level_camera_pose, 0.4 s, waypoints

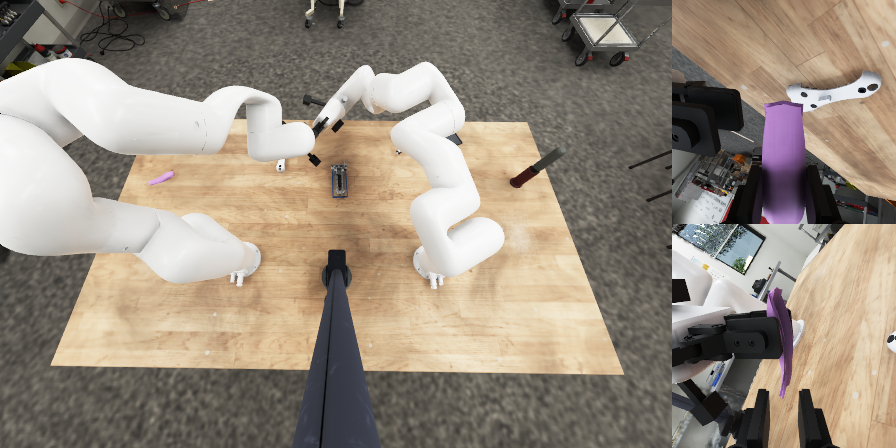R -87 633 583, -61 12 -78, -34 85 40, 20. L -151 601 542, -25 72 65, -68 35 -64, 30. Camera 782, 0 93 36, 100 0 0
R478658396439512422466585540020 L462650385475572565432535436030

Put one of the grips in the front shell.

R474659389439512421465585540020 L462650385475572565432535436020
